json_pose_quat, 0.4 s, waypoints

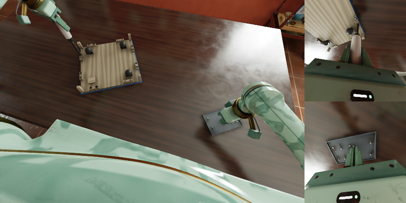R 385 -221 790, 0 0 -100, -58 82 0, 3. L 549 553 945, 31 -6 -95, 17 98 0, 30. Base. Camera 137 18 1322, 42 13 -90, 29 -96 0
{"right": {"position": [0.385, -0.221, 0.790], "rotation": [0.000, -0.304, 0.953, -0.001], "gripper": 0.003}, "left": {"position": [0.549, 0.553, 0.945], "rotation": [0.157, 0.086, 0.984, -0.015], "gripper": 0.030}, "base": [0.000, 0.000, 0.000]}

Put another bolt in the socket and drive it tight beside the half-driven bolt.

{"right": {"gripper": 0.005}, "left": {"position": [0.548, 0.553, 0.942], "gripper": 0.000}}
